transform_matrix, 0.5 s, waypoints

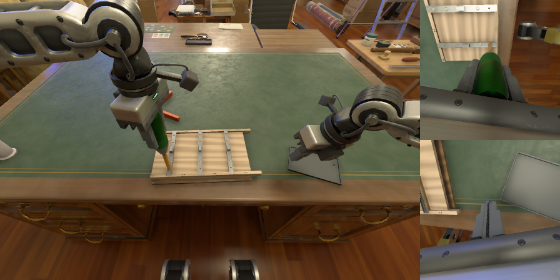R 387 -234 77, 18 23 -96, 19 -96 -20, 2. L 370 116 182, 0 -1 -100, -98 21 0, 37. Base. Head 0 50. Camera 117 0 467, 64 0 -77, 0 -100 0
right matrix: 0.965 0.185 0.185 0.387 0.141 -0.963 0.231 -0.234 0.221 -0.197 -0.955 0.077; gripper: 0.002
left matrix: -0.211 -0.978 -0.005 0.370 -0.977 0.211 -0.006 0.116 0.007 0.003 -1.000 0.182; gripper: 0.037
base: 0.000 0.000 0.000
head: -0.002 0.872

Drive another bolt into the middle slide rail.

right matrix: 0.838 0.498 0.223 0.402 0.391 -0.833 0.391 -0.163 0.381 -0.241 -0.893 0.079; gripper: 0.000
left matrix: -0.211 -0.978 -0.005 0.372 -0.978 0.211 -0.008 0.117 0.009 0.003 -1.000 0.182; gripper: 0.000
